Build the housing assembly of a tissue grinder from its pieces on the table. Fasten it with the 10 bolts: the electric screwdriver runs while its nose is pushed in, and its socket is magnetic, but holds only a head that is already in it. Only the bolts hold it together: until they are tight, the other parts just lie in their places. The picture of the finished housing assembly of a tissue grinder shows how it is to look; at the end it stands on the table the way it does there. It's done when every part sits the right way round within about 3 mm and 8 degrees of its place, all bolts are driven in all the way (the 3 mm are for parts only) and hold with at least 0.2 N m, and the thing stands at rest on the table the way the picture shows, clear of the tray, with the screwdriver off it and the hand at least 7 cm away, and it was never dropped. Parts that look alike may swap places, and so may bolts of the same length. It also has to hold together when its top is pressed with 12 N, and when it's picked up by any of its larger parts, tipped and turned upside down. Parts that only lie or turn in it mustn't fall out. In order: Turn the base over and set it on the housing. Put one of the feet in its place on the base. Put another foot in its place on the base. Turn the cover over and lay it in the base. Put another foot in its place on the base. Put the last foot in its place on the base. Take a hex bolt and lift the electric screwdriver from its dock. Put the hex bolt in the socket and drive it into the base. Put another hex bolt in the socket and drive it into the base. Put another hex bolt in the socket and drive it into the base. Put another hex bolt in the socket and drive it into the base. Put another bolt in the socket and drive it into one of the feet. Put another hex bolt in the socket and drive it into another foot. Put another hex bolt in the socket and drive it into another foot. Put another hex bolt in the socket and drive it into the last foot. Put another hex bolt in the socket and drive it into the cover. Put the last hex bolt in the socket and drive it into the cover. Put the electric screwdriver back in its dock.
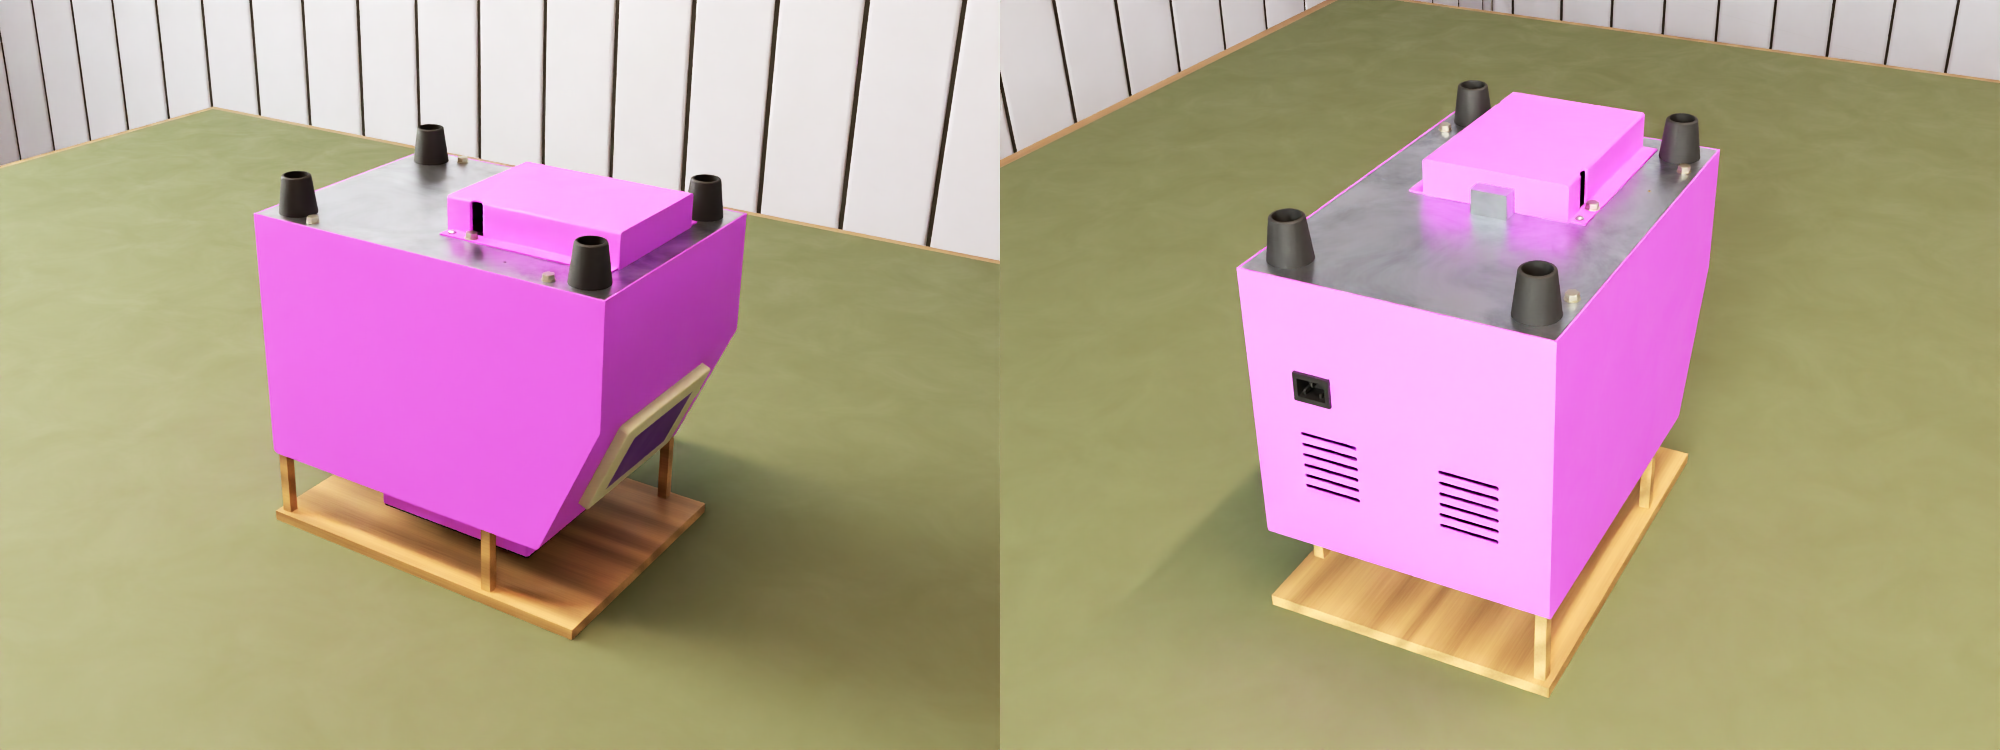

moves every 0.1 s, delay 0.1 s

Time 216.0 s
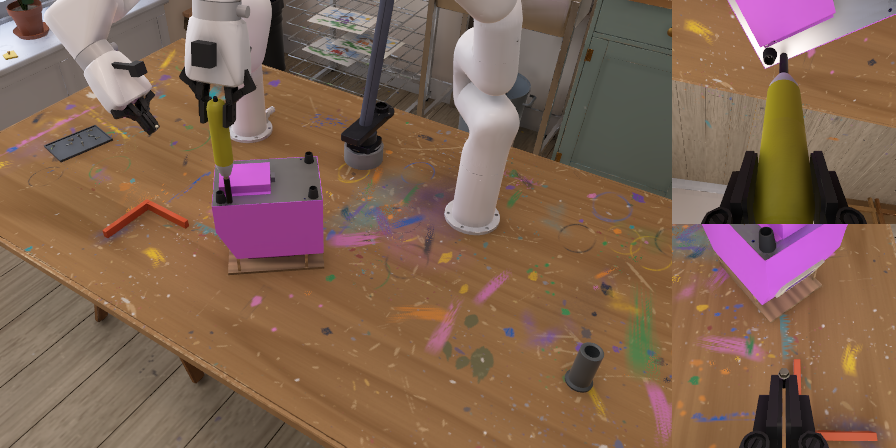C542 R402674524559571461445500417001e447591605 L448637474492597476595500469033e556593513

L499510500
hold
hold
hold
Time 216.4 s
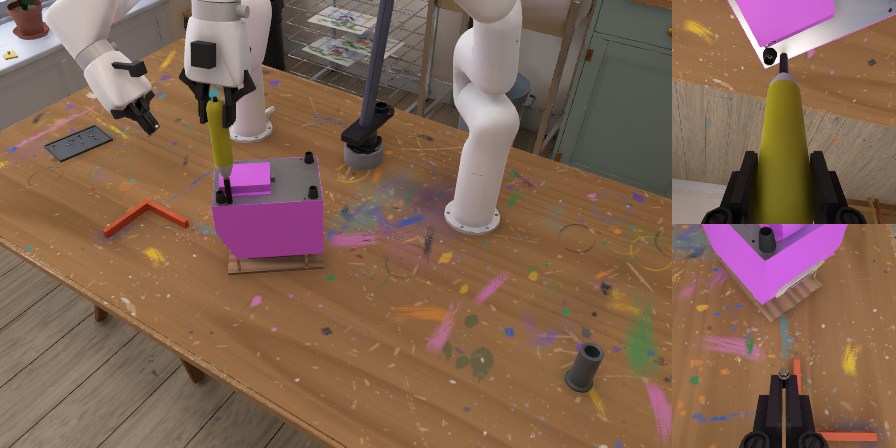C542 R402674524559571461445500417001e447591605 L448638474492597476595500469033e556594513

hold
hold
L499510500
hold
